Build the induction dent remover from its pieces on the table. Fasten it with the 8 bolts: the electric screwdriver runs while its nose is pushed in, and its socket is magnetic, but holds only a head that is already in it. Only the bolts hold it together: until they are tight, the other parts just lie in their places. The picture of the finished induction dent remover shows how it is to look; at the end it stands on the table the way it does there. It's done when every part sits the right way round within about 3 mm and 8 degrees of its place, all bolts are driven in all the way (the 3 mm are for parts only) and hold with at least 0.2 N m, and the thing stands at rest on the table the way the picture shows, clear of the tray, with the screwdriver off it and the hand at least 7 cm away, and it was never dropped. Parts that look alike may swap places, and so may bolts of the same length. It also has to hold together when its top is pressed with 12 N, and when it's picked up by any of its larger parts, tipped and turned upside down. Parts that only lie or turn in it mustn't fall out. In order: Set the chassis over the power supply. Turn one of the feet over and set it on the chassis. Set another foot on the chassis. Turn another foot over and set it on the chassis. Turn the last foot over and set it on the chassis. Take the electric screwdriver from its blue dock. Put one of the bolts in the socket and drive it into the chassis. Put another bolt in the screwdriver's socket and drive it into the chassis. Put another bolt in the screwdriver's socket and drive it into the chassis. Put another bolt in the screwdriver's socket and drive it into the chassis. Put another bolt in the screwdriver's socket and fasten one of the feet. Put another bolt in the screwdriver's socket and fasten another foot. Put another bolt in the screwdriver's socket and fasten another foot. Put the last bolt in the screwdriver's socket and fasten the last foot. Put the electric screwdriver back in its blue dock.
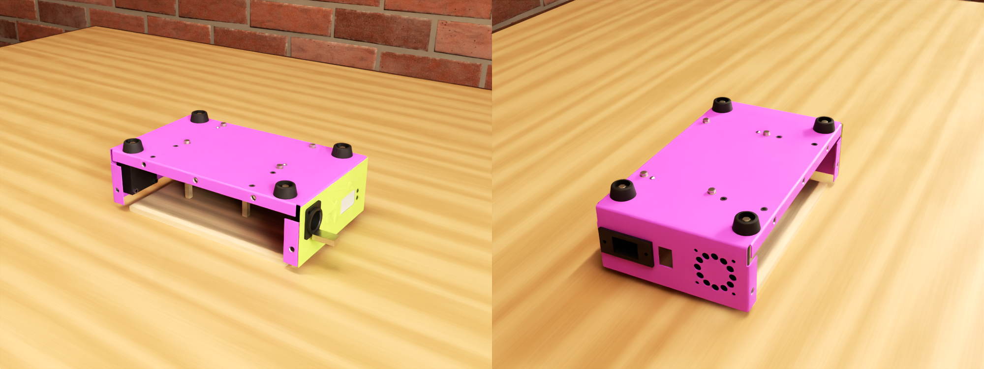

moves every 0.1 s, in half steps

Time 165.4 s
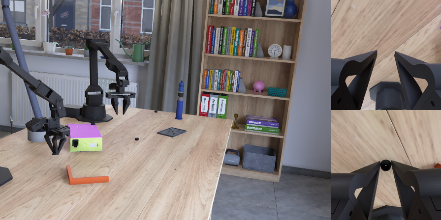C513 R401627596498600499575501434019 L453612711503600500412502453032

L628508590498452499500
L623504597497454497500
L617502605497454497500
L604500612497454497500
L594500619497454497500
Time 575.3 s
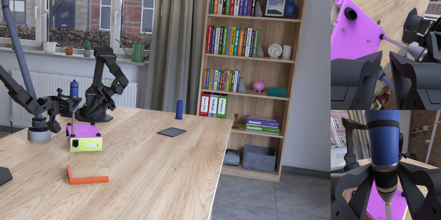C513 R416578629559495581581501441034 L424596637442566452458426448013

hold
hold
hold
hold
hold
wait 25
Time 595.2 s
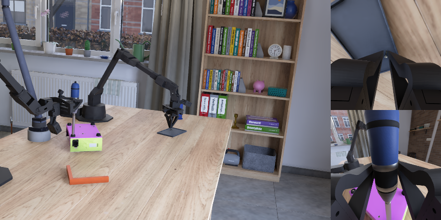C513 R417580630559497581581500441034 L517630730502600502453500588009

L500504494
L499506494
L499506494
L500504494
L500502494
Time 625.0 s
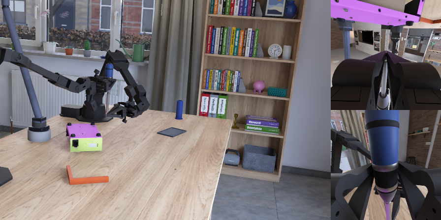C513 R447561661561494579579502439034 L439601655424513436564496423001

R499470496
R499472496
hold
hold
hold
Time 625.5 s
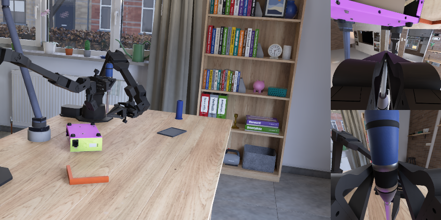C513 R447561662561493579579501439034 L439602655425514436564496424001

hold
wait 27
R501478496 L505466495
R501490496502502500500 L502458493489498499500
R501506498499502502500 L502448491487500499500
R501522498495500505500 L500440492484500500500
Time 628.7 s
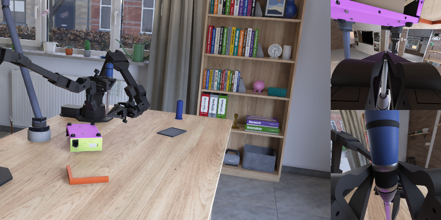C513 R447561661561493579579502438034 L439602655425514436564496424002

R500534500491500506500 L500434492483500498500
R500534500 L500434492483500498500
R502532500
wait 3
R501518498494500501500 L502442493485498498500
R499490496501500498500 L505458495489498499500
R499470494505500495500 L507470496491498498500
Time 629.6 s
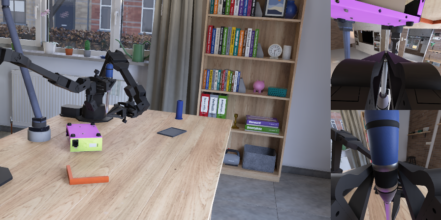C513 R447561662561494579579501439034 L439601655424513436564496423002

R499466494507500494500 L507472496
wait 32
R499474496 L505470495
R500488498502502500500 L505462495
R502506500499502502500 L502452493487498499500
R502524500493500504500 L502442493485500500500
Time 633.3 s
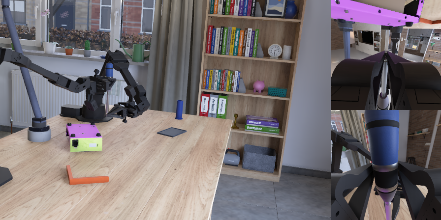C513 R447560661562493579579502438034 L439601655425513436564496424002

R502542501489500507500 L502432491483500498500
R502544501 L502430493
hold
hold
R504540499491500506500
hold
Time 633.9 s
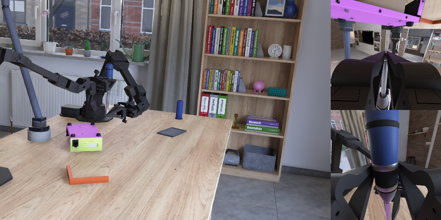C513 R447561662561494579579502439034 L439601655424513436564496423002

R503534497 L504432493
R503506495498502500500 L507448494487498497500
R502472493505502497500 L510466498491498498500
R502464493507502494500 L510470498
R500464494
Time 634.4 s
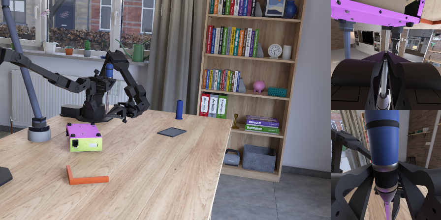C513 R447561661561493579579502439034 L439602655424514436564496423002

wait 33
L505470497493498498500
L503474497
R500468494505500495500 L503476497
R500466494 L502478500495500497500
hold
R500460494507500494500
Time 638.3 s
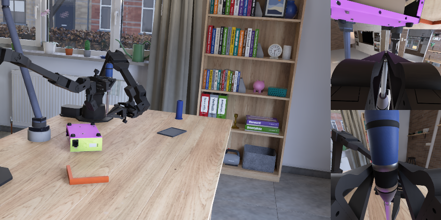C513 R446561662561493579579501439034 L439602655424514436564496423002

R500440492511502493500
R500422490512502491500
R501410487
R503400487
R504394484514502488500
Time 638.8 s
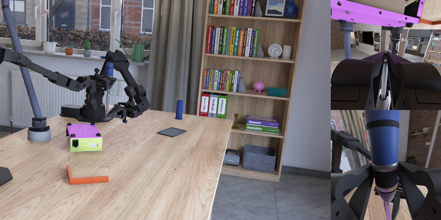C513 R447559662561494579579501439034 L439602655424514436564496423002

R504394483
R501406481512502491500
R498422484509500494500
R492450492
R489472499
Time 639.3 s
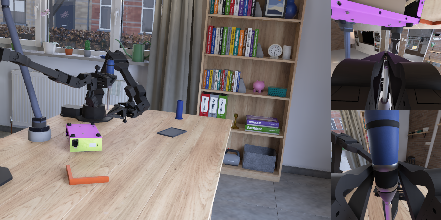C513 R448557661562495579579501438034 L439602655424514436564496423002

R488480501510500491500
R486488503
R487488505
R489482505
R492476502
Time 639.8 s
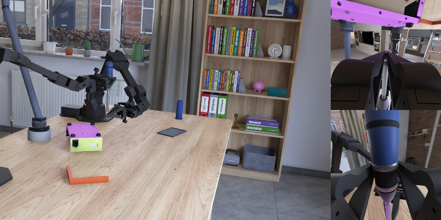C513 R447559661562493578579501438034 L439602655424514436564496423002

hold
hold
hold
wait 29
R492470500
hold
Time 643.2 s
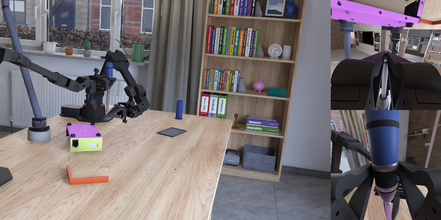C513 R447560661562493578579501438034 L439602655424514436564496423002

R492472500
R492474502
R492474502
R494476501
R492478502
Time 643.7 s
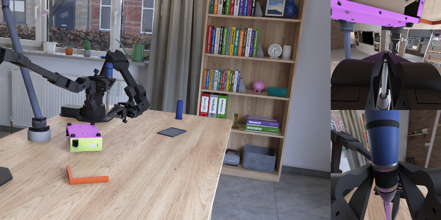C513 R446560661562493578579501438034 L439602655424514436564496423002

R492478502
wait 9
L501476498
R498488499501500498500 L501470496493500498500
R500500498500500498500 L499460494489500499500
R501518498496500501500 L498452492487500497500
R502534500493500504500 L496444493485500498500
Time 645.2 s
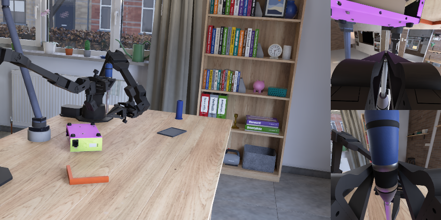C513 R446561661562492578579501438034 L439602655424514436564496423002

R502536500491500506500 L496440493
L498440492
R503530497
L498440492485500498500
hold
R503526497 L500442492
R503504497498502500500 L500454494489500499500
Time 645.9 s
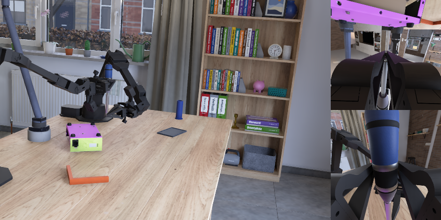C513 R446562662561493579579501439034 L439602655424514437564496423002

R501480496503502497500 L503466497491498498500
R501474496505502495500 L503470497493498498500
R499474496
R500474498
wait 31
R498480499
R498492500500500498500 L501458496489500499500
R496506501496498501500 L500450494487500499500
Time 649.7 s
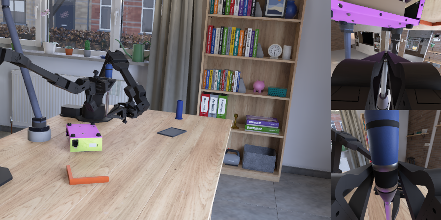C513 R446561661562492578578501438034 L439602656424515436564496423002

R499524502493498504500 L498440492485500500500
R499536502491500506500 L498434492483502498500
R502536501 L500432492
L500434492483500498500
L502434491
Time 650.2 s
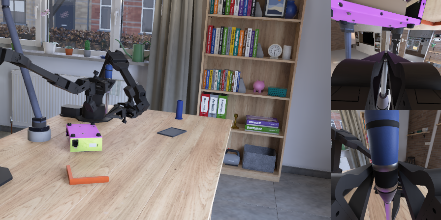C513 R446562662562494578579502438034 L439602656424515437563496423002

hold
hold
R500526500 L502438491
R500498498500500498500 L504454493487498499500
R499472496503500495500 L507468494491498498500
R499468496504500493500 L507470496
R499468496
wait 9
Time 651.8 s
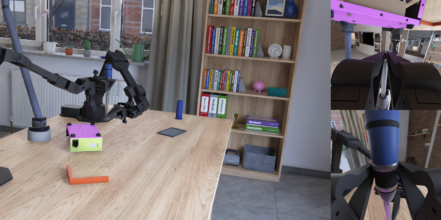C513 R446561662562493578579501438034 L439603656424515437563496423002

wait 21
R501476496 L505466495
R500492498500500498500 L504458493489498499500
R500510500496500501500 L502448491485500500500
R500532500493500506500 L502438491484500500500
R500548502489500507500 L501432489481500499500
R500550500 L501432489
hold
hold
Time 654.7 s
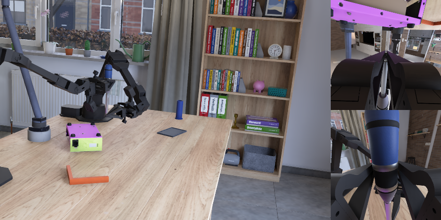C513 R446562662561493579579501439034 L439602656424515437563496423002

hold
hold
R502538500491500506500 L504436491
R501504498498500500500 L506452492487498499500
R501476496503500497500 L507468496491498498500
R503470495505500497500 L507470496
R503470495 L509470496
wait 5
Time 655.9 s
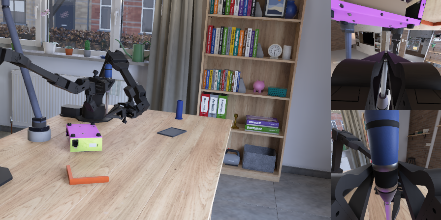C513 R446561662561493579579501439034 L439602656424515437563496423002

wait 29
R501474496 L505472497493498498500
L505474497
R501472496505500497500 L504476499
L502478500495500497500
R500470494
R500462494507502496500
R500444492511502493500 L502478500
R500424490512500491500
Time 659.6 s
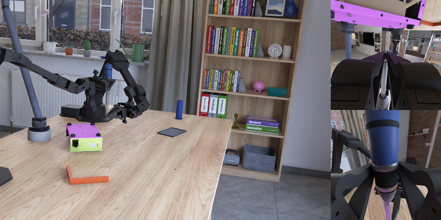C513 R446562662561493579579501439034 L439603656424515437563496423002

R501412489512500489500
R503402487
R506396484
R506394482
R504404484511500493500
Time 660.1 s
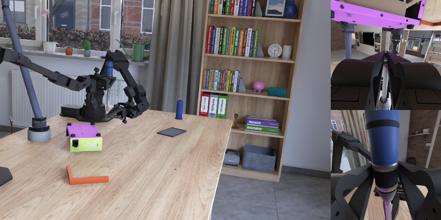C513 R447559662561493579579500439034 L439603656424515437563496423002

R500418485507500494500
R494448493
R490472500
R488480503
R486488503509500494500
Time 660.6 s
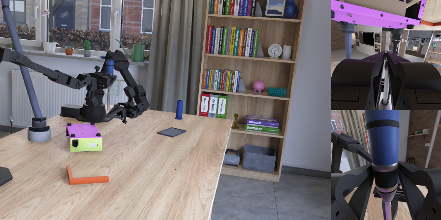C513 R447557661561493579579500438034 L439603656424515437563496423002

R487490505
R490482502
hold
hold
hold
hold
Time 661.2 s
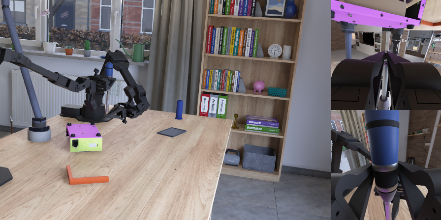C513 R446560662561493579579501438034 L439603656424515437563496423002

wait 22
R492470500
R490470500
R490472500
R490472500
R490474500
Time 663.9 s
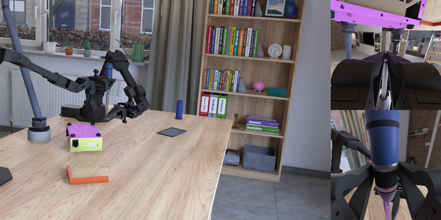C513 R446561662562494579579501438034 L439603656424515437563496423002

R492474500
R492476500
R492476500
R492478502
R492476502
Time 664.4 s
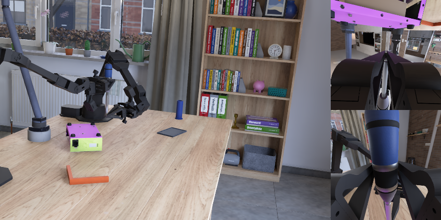C513 R446561662562493579579501438034 L439603656424515437563496423002

hold
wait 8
R496460499507498494500
R499434494509500494500
R502420491511500493500
R507416486
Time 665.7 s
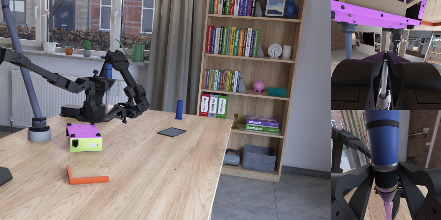C513 R446562662561494579579501439034 L439603656424515437563496423002

R505424488
R502442491510500491500
R497454497508500492500
R494456500
R492458500
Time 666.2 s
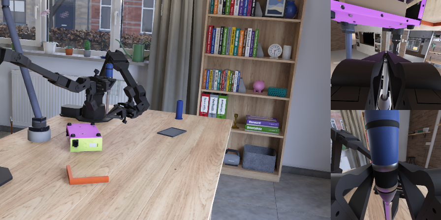C513 R447561662561494579579501439034 L439603656424515437563496423002

R492460500
R490462500
R490464500
hold
R492466500
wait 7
R492466500
R490466502
R488468503
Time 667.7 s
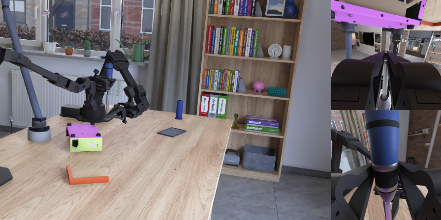C513 R446561662561493579579501438034 L439603656424515437563496423002

hold
R490470502
R492472502
R494474501
R494476501
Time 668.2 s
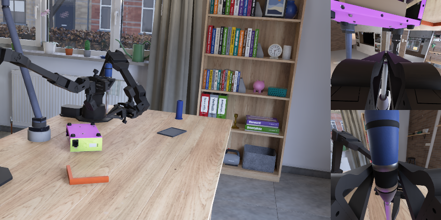C513 R446561662561493579579501439034 L439603656424515437563496423002

R494478501
hold
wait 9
R496476499 L501476498
R497488497501500498500 L501468496491500498500
R501502496498500500500 L499460496489500499500
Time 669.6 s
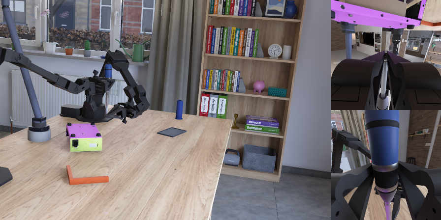C513 R446562662561493579579501439034 L439603656424515437563496423002

R503520497495500503500 L499450494487500497500
R503532497493502506500 L498444492485500498500
R505534497493502506500
hold
R503528497
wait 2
R503518497494500501500 L500448494
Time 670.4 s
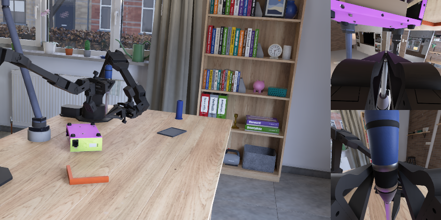C513 R446563662561494579579502439034 L438603656424515437563496422002

R503494495500500498500 L503462495489498499500
R503472495503500495500 L505472497493498498500
R504470493505502495500 L505474497
R504470493
hold
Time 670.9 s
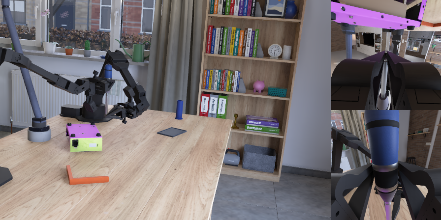C513 R446562662561493579579501439034 L438603656424516437563496422002

hold
hold
hold
hold
L503470497
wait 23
R503482495501500496500 L503464495
R503496497500500498500 L502456493489500499500
R503514497496500501500 L500446492485500500500
R506532499493502506500 L500438492484500500500
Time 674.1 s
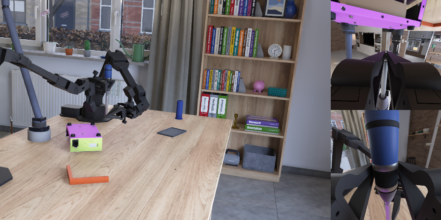C513 R445562662561493579579501439034 L438603656424516437563496422002

R508540498491502506500 L500434490
L500436490483500498500
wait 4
R503514497496500501500 L502446491485500500500
R503484495501500496500 L505464495491498498500
R500470494505500495500 L505470497
R502470493 L505472497
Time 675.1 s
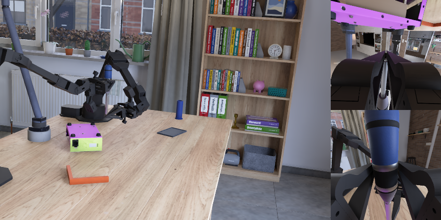C513 R445563662561493579579501439034 L439603656424516437563496422002

R502470493505502497500
R502472493
hold
hold
hold
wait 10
